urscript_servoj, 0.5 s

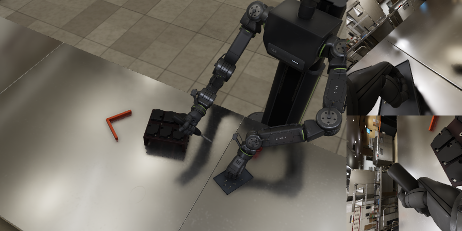R joints 37 3 -24 78 1 -33 149, 733 -47 225, 72 64 24, 62 -45 -65, 0, tips 30 55 85, 16 30 60, 5 28 60, -7 25 56, -18 25 53. L joints 68 29 -94 74 38 -50 74, 633 130 -1, 0 -9 -100, -99 -10 1, 0, tips 15 -33 89, 16 -44 90, 5 -37 60, -8 -34 54, -18 -33 49. Torso joints 688. Base. Camera 1361 515 1326, -45 -46 -76, -71 71 0
servoj([0.6537, 0.0593, -0.4166, 1.3584, 0.0090, -0.5779, 2.6024]) # right
rq_move(255) # right
set_thumb([0.030, 0.055, 0.085]) # right
set_index([0.016, 0.030, 0.060]) # right
set_middle([0.005, 0.028, 0.060]) # right
set_ring([-0.007, 0.025, 0.056]) # right
set_little([-0.018, 0.025, 0.053]) # right
servoj([1.1784, 0.5070, -1.6334, 1.2983, 0.6714, -0.8709, 1.2997]) # left
rq_move(255) # left
set_thumb([0.015, -0.033, 0.089]) # left
set_index([0.016, -0.044, 0.090]) # left
set_middle([0.005, -0.037, 0.060]) # left
set_ring([-0.008, -0.034, 0.054]) # left
set_little([-0.018, -0.033, 0.049]) # left
set_torso([0.688])
set_base([0.000, 0.000, 0.0000])

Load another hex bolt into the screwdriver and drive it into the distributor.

servoj([0.6557, 0.0599, -0.4179, 1.3607, 0.0112, -0.5860, 2.6013]) # right
set_thumb([0.028, 0.060, 0.082]) # right
set_index([0.018, 0.037, 0.046]) # right
set_middle([0.004, 0.037, 0.049]) # right
set_ring([-0.009, 0.037, 0.043]) # right
set_little([-0.019, 0.034, 0.037]) # right
servoj([1.1799, 0.5128, -1.6332, 1.3075, 0.6728, -0.8747, 1.2995]) # left
set_thumb([0.016, -0.036, 0.089]) # left
set_index([0.016, -0.042, 0.090]) # left
set_middle([0.005, -0.037, 0.056]) # left
set_ring([-0.009, -0.035, 0.050]) # left
set_little([-0.018, -0.034, 0.044]) # left
set_base([0.000, 0.000, -0.0001])
